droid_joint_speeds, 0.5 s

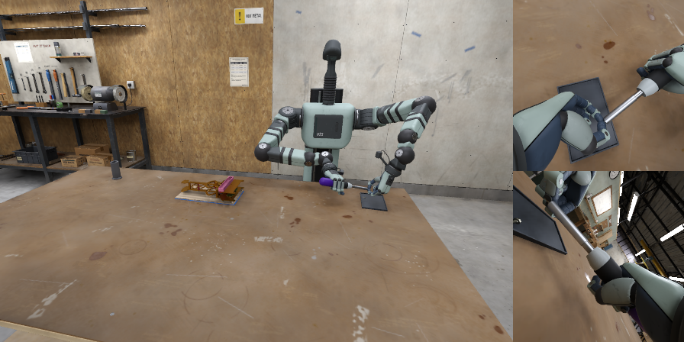R joints 62 26 92 112 -5 75 -113, 531 20 32, 49 0 -87, 82 35 46, 0, tips 29 53 87, 17 30 59, 5 30 58, -8 27 53. L joints 119 38 41 95 33 -36 -2, 474 152 45, -57 -57 -59, -71 0 70, 0, tips 14 -33 91, 16 -43 92, 6 -37 53, -8 -37 47. Torso joints 608. Base. Camera 1618 -160 526, -93 -14 -34, -14 99 0

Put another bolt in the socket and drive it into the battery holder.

[-0.78, -0.45, 1.21, -0.07, 0.75, 0.33, -0.48, 1.00, 0.000, 0.000, 0.000, 0.000, 0.000, 0.000, 0.000, 0.000, 0.000, 0.000, 0.000, 0.000, 0.00, 0.00, 0.00, 0.00, 0.00, 0.00, 0.00, 1.00, 0.000, 0.000, 0.000, 0.000, 0.000, 0.000, 0.000, 0.000, 0.000, 0.000, 0.000, 0.000, 0.000, 0.000, 0.000, 0.000]
